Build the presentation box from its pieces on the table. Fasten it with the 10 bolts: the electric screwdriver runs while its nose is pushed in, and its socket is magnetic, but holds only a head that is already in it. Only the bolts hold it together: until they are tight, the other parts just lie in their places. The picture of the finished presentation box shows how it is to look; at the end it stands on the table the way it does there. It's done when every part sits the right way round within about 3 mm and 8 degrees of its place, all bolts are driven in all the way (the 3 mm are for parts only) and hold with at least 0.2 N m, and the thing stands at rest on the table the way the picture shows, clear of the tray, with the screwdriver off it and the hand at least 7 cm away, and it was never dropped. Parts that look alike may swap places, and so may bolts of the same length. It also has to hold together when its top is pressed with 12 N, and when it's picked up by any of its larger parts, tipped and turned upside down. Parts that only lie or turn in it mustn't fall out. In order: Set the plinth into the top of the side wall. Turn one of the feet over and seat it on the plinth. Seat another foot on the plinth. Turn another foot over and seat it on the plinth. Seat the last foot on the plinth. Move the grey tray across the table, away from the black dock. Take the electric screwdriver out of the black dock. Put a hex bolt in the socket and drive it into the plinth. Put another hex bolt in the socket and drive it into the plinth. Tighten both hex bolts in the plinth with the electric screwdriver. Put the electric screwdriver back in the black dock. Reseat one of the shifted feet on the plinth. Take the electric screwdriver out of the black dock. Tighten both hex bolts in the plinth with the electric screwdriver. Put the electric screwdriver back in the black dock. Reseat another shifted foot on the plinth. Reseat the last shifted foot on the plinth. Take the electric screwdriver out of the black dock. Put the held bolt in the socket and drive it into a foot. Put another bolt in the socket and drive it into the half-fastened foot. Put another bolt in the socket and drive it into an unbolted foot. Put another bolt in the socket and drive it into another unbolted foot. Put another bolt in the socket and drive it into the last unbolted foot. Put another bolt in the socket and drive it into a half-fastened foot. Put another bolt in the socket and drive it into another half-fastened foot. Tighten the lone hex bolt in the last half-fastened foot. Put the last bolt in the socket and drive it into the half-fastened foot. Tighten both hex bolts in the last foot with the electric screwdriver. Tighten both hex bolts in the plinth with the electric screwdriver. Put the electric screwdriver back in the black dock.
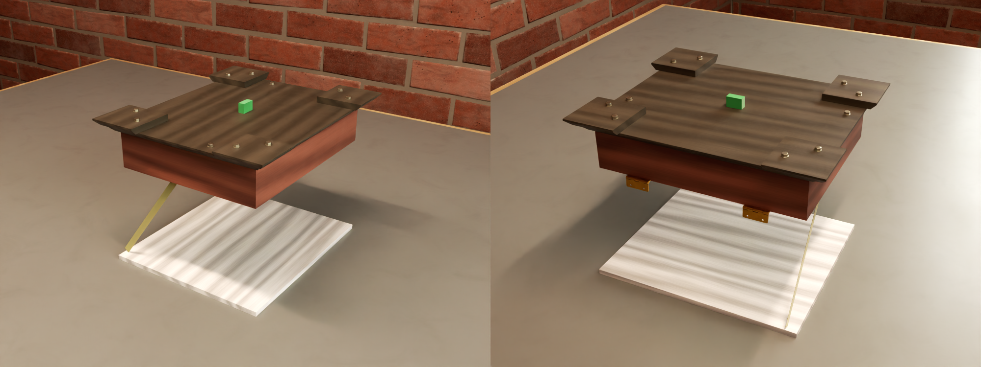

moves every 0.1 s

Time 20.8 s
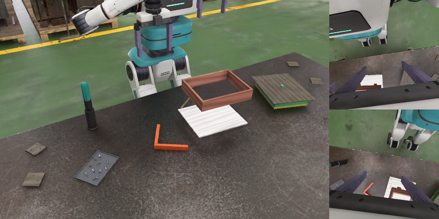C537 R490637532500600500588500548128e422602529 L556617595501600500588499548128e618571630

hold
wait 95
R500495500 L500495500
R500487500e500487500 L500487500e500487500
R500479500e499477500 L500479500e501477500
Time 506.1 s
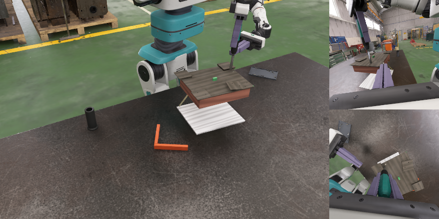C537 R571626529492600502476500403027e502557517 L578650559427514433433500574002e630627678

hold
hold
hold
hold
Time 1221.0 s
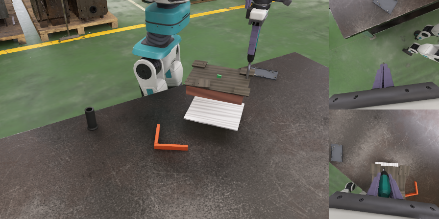C537 R586627512499600499467499406027e513570519 L626640698500600501404500472002e584594755

R500503498501449499500e498501499
R501502499500449501500
R501502499499449500490
R501503499499449500490
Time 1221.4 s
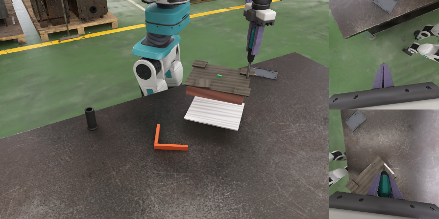C537 R586627512500600500542500409027e512570519 L626640698500600501404500472002e584594755

R501503499500449500490
R501501499500458500490
R500500499500479500500
R500500500
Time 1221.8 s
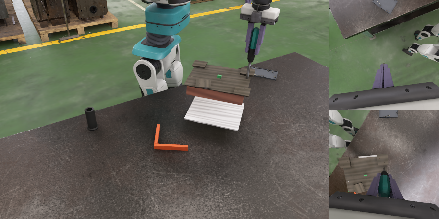C537 R587627512500600500585500447027e513571519 L626640698500600501404500472002e584594755

R500500500
hold
hold
R500500500500500500500
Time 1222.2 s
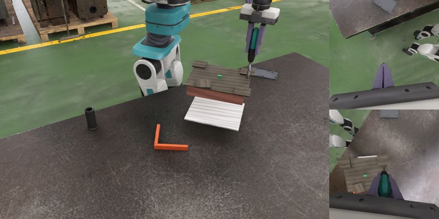C537 R587627512501600500585499447027e512571519 L626640698500600501404500472002e584594755

R500500500
hold
hold
hold
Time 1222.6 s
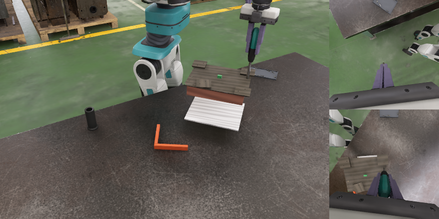C537 R587627512500600499585499447027e513571519 L626640698500600501404500472002e584594755

hold
hold
hold
hold
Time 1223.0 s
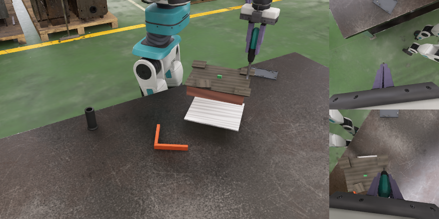C537 R587627512500600499585500447027e513571519 L626640698500600501404500472002e584594755

hold
hold
hold
hold
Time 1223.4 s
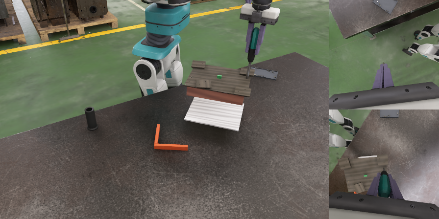C537 R587627512499600500585500447027e513571519 L626640698500600501404500472002e584594755

hold
hold
hold
hold
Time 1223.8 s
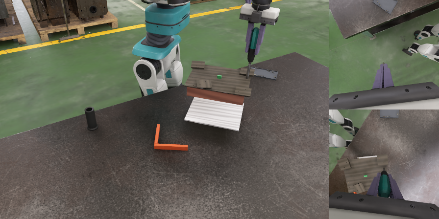C537 R587627512500600500585500447027e513571519 L626640698500600501404500472002e584594755

hold
hold
hold
hold
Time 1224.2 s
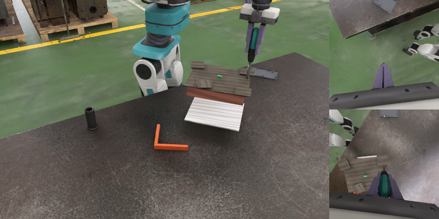C537 R587627512500600499585499447027e512571519 L626640698500600501404500472002e584594755

hold
hold
hold
hold
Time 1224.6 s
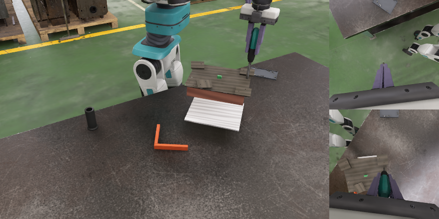C537 R587627512499600500585501447027e513571519 L626640698500600501404500472002e584594755

hold
hold
hold
hold
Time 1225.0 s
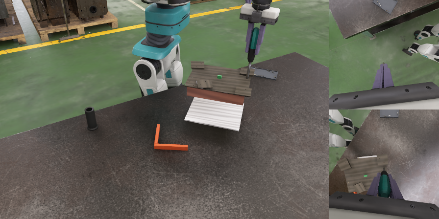C537 R587627512500600500585500447027e513571519 L626640698500600501404500472002e584594755

hold
hold
hold
hold
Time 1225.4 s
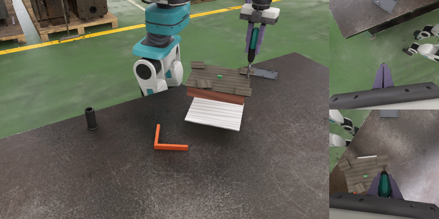C537 R587627512500600500585500447027e512571519 L626640698500600501404500472002e584594755

hold
hold
hold
R499500499501500501490
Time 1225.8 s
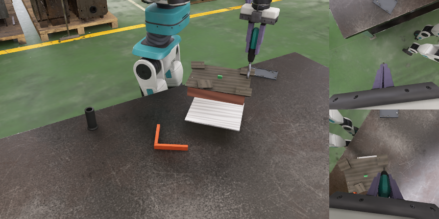C537 R587627512500600500585500447027e513571519 L626640698500600501404500472002e584594755

R499500500500500500490
R499500500500500500490
R499500500500500501490
hold
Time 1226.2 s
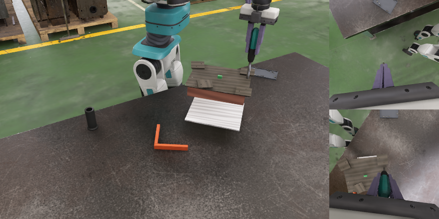C537 R587627512501600499585499447027e512571519 L626640698500600501404500472002e584594755

hold
hold
hold
hold
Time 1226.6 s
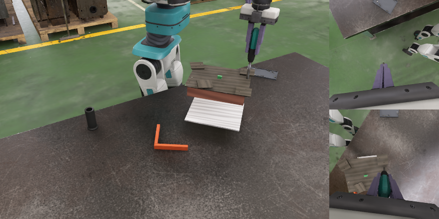C537 R587627511500600499585500447027e513571519 L626640698500600501404500472002e584594755

hold
R500500501
hold
hold
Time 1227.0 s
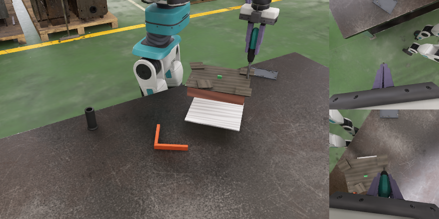C537 R587627512500600500585500447027e512571519 L626640698500600501404500472002e584594755

R500500500500500501490
R500500500500500500490
R500500500500500500490
hold
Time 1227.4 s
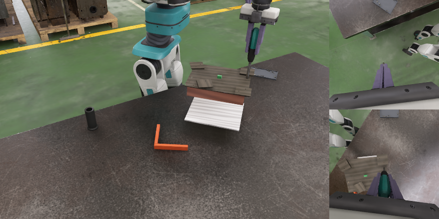C537 R587627512500600499585500447027e512571519 L626640698500600501404500472002e584594755

R500501499
R500505499
R501508498
R501507498
